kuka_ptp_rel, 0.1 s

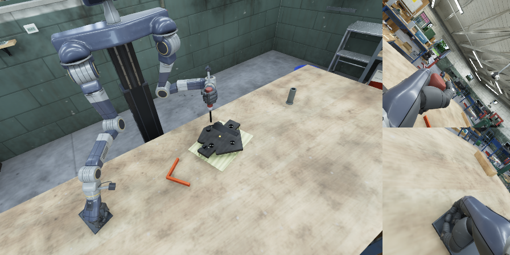R joints 6 12 27 75 -9 -54 11, 472 -413 -1, -3 8 -100, 75 -66 -8, 0, tips 17 39 106, 19 55 107, 6 44 74, -10 40 66, -21 39 59. L joints 32 -16 23 106 105 -92 -2, 337 226 302, 27 -96 9, -95 -28 -14, 0, tips 36 -64 102, 20 -35 72, 6 -34 72, -9 -29 68, -20 -28 67. Torso joints 649. Base. Camera 1006 -148 829, -67 30 -68, 50 86 -12

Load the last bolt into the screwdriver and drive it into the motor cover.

R: SET_thumb({thumb_x 0.0, thumb_y 0.9, thumb_z 0.0})
R: SET_index({index_x 0.2, index_y -1.2, index_z -0.2})
L: SET_middle({middle_x 0.1, middle_y 0.0, middle_z 0.9})
